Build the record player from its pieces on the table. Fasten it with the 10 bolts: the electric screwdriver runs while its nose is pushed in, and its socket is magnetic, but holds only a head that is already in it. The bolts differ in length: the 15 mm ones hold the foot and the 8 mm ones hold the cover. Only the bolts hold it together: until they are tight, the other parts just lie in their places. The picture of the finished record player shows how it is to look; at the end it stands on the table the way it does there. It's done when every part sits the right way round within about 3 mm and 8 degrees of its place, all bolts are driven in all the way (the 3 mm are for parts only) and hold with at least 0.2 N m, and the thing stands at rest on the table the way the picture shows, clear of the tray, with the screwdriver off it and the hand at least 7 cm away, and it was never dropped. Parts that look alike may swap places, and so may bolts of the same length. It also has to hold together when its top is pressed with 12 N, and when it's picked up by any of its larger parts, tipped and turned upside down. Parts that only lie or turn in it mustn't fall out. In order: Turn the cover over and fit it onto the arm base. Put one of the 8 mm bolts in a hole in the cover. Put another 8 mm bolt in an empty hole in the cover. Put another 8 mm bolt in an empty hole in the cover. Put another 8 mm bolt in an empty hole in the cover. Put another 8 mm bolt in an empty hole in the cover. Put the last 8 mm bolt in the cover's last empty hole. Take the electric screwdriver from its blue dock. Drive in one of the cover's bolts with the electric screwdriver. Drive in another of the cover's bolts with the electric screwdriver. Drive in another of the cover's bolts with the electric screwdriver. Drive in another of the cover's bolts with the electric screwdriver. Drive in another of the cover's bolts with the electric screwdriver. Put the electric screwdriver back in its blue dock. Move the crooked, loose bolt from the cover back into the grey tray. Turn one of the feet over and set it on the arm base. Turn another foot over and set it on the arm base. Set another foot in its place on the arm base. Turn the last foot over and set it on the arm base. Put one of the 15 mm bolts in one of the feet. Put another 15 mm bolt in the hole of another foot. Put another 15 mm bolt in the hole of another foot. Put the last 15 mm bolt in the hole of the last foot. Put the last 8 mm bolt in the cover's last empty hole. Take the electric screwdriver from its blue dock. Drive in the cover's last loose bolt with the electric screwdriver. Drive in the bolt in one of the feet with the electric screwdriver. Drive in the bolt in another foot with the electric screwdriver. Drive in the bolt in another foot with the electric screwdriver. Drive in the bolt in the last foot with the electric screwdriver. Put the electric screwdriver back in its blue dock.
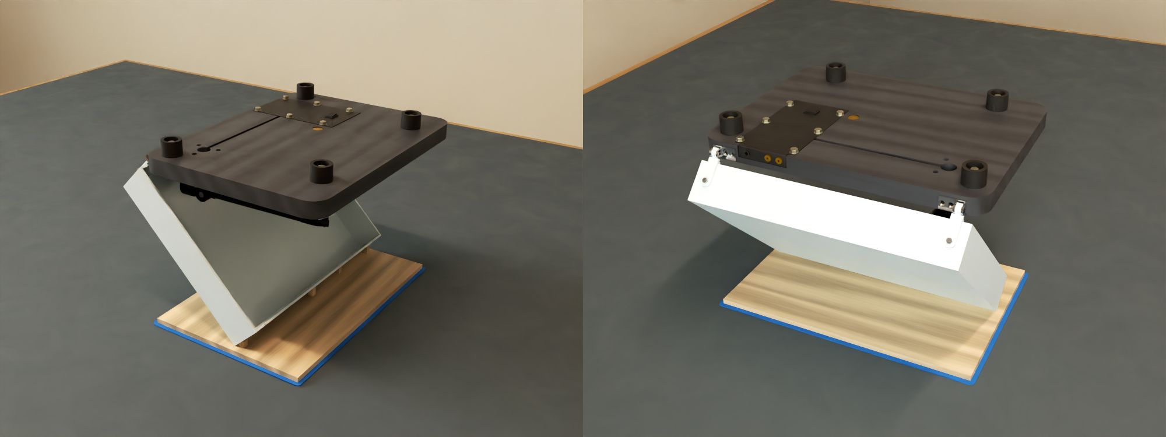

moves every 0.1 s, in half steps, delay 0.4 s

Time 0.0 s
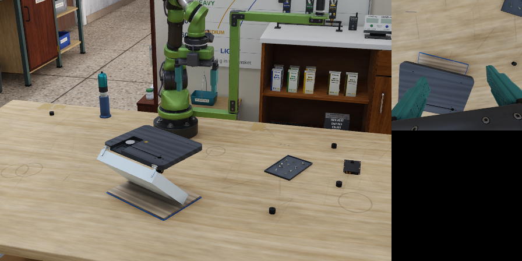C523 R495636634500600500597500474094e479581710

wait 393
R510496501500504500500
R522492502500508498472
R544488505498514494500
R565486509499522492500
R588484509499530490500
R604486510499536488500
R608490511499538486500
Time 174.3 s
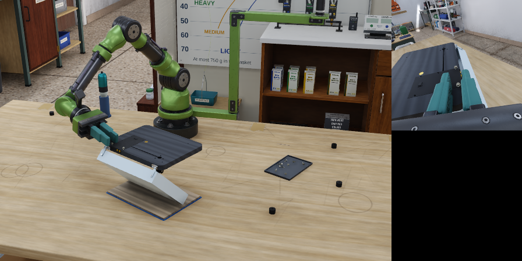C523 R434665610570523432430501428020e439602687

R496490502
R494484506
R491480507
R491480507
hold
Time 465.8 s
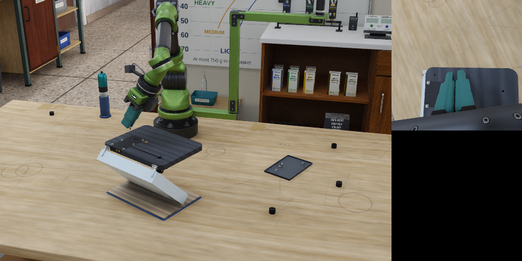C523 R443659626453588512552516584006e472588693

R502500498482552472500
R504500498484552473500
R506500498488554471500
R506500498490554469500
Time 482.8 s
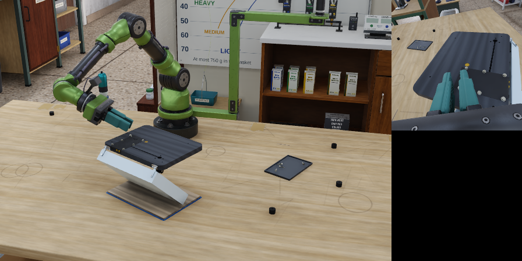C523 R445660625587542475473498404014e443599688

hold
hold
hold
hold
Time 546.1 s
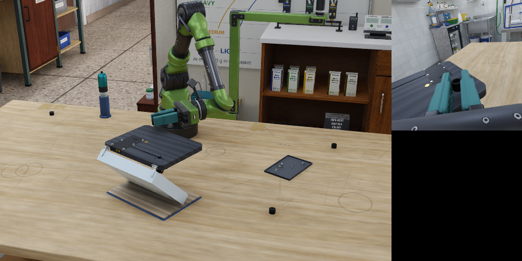C523 R461660637406506465465501594017e492591691

hold
hold
R500502500
R494504498
R488508495
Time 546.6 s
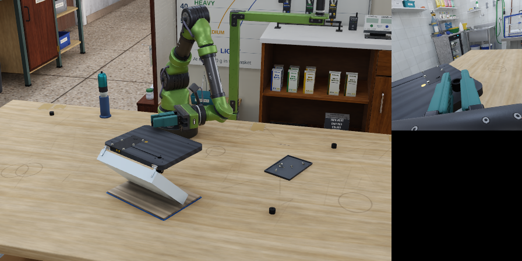C523 R461662638406500465465500594017e495593689

R482510495
R484512495
R490510495
R496508498
hold
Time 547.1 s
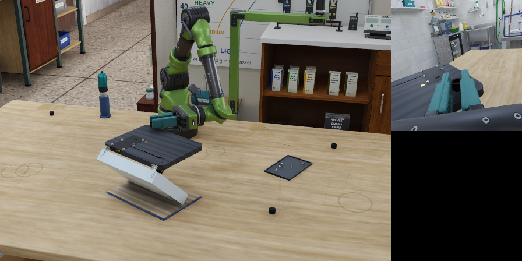C523 R460662637406500465465500594017e494594688

hold
hold
hold
hold
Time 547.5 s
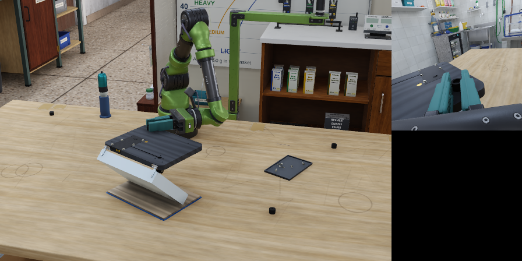C523 R457665636406500465465500594017e494595686

R502500500500500500515
R502500500500500500509
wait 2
R502494500
R506482502
R517474507
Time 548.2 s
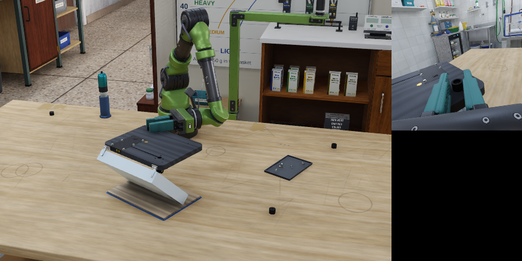C523 R457665636406500466466500594031e494595686

R531472513
R533478511
R518490505
hold
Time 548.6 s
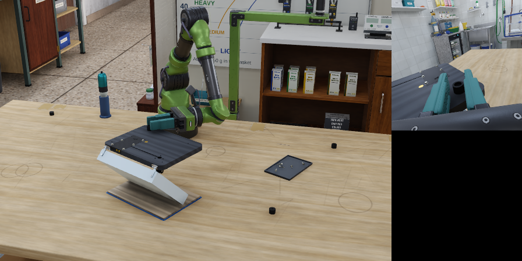C523 R458662637406500466466500594026e494594687

hold
hold
hold
hold
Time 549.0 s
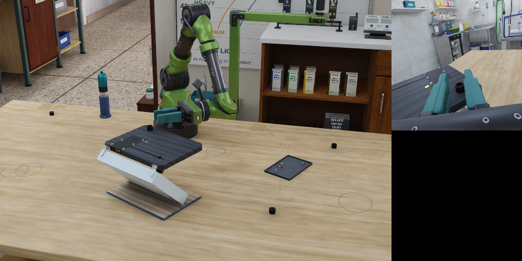C523 R463659638406500465465500594026e495592691

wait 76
R502498500
R506492496498500496500
R515484489497498490508
R528480480492498479500
R541478469489498467500
R555480458485500457500
R568484451482502448500
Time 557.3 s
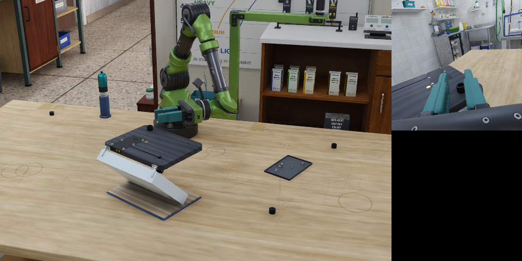C523 R464657638406502465465502594026e495591692

R576492448481504442500
R581500446483506440500
R583510444485508443500
R585516445485510443500
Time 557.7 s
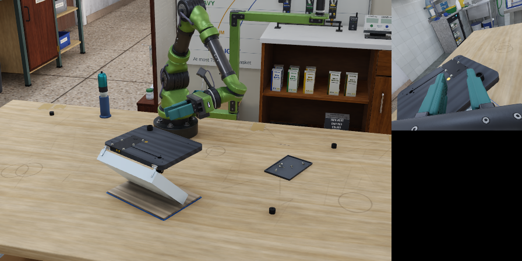C523 R475653630410523464468520593034e491588697

R587518443487514441500e497524458
R589520443491518441500
R587524443492520443500
R587530445494522443500
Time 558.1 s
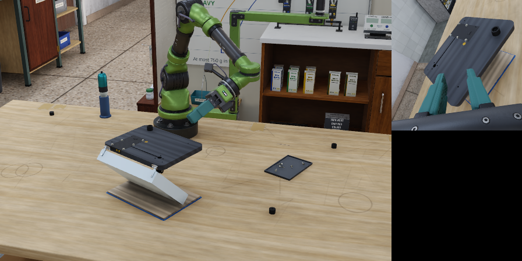C523 R492654619425555463487542590034e490588695

R588538447498524444500
R590544449500526444500
R590550451502526446500
R586556453506526448500
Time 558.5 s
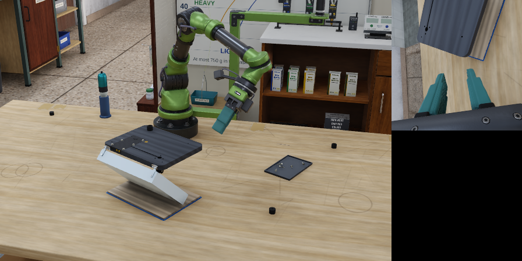C523 R511658606450580467519547586034e491595685

R580564454508526452500
R574570456509524457500
R565580463509520465500
R553586470508516473500
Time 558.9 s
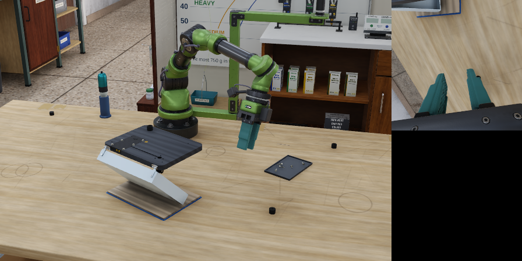C523 R531667595480595475552531579034e494607673

R538584479506512480500
R523572488505506488500
R513554493502502494500
R506536496
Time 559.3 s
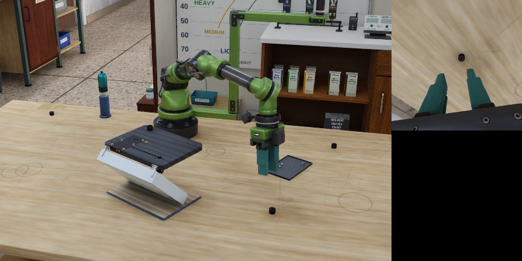C523 R546682587505598483571508570034e499625662

R502518498
R500506500
hold
hold
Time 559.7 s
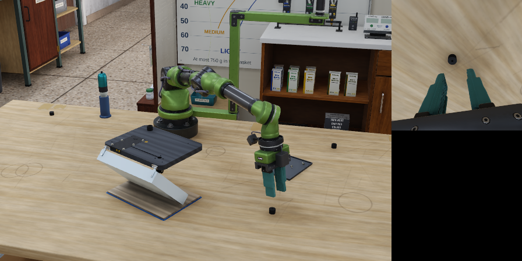C523 R550696584513598486574500567034e502637659

hold
hold
hold
hold
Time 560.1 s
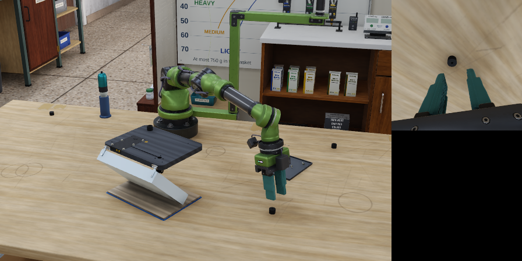C523 R550697584513598486574500567034e502638659

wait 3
R496508500
R494518502
R490530505
R487540507e469496489
R488542505
R492538501
R496526500
R498516500
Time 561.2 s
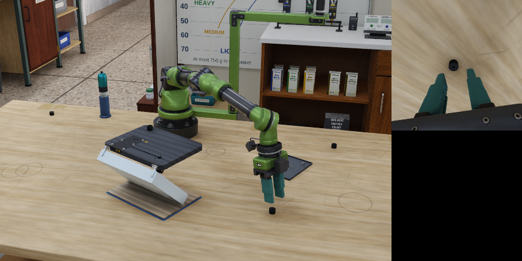C523 R549701585513598486574500567034e500637658

R500508500
hold
hold
R500500500500500500466
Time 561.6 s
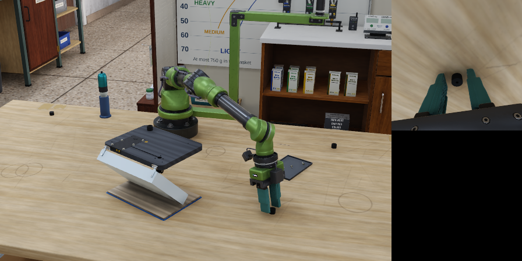C523 R547708585513598486574500567034e496638656

hold
hold
hold
hold
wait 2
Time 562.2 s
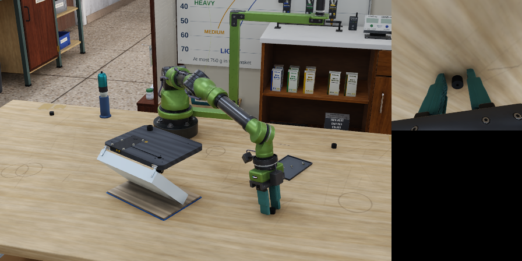C523 R547710585513598486574500567034e496639656

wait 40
R498492500
R498482500
R498462502
R496440504498498504500
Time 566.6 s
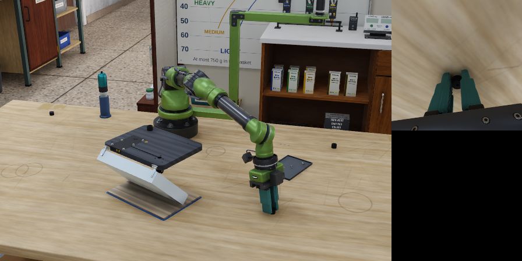C523 R547710585513598486574500567017e496639656

R485420507497494508500
R479408510495490514500
R467404515492484521500
R454406520490478529500
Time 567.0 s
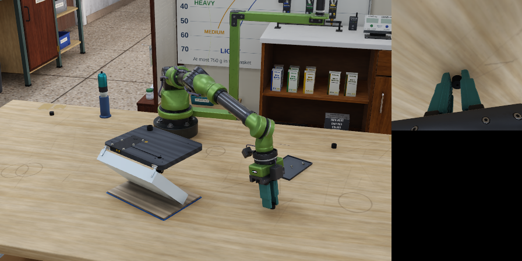C523 R547704585513598485574500567017e496637657

R442414525489474537500
R432422529489470543500
R425432532490468547500
R419442534492468552500e484438549
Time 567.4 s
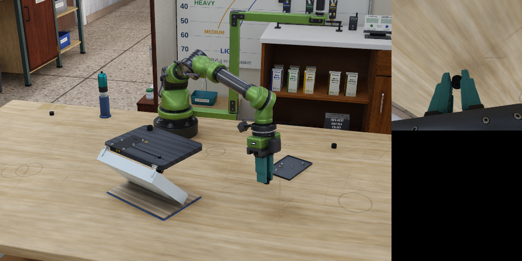C523 R541684588502598481567513574017e495624661

R419454536496468554500
R417462536498468556500
R417470538502470556500
R414476541505472559500
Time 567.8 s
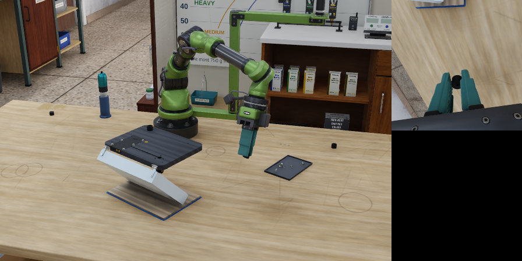C523 R526668594477593470540537584017e492608671

R414482541507474559500
R415486539509478559500
R417492540511482559500
R417496540513484561500
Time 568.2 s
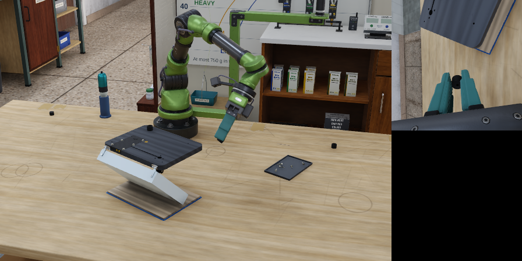C523 R508660602450577461502547588017e489596682

R421502538515486559500
R425510534517490558500
R435518531516494549500
R448526526513496541500e508514481
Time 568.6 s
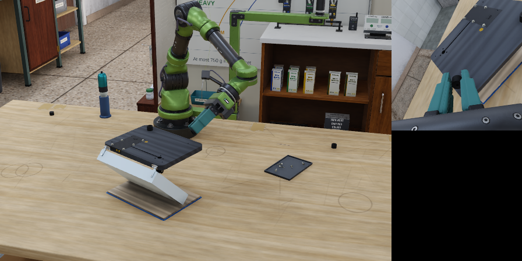C523 R490657611428553455470534589017e489591691

R463528517508498527500
R477526510505500514500
R490520505504500506500
R496512502
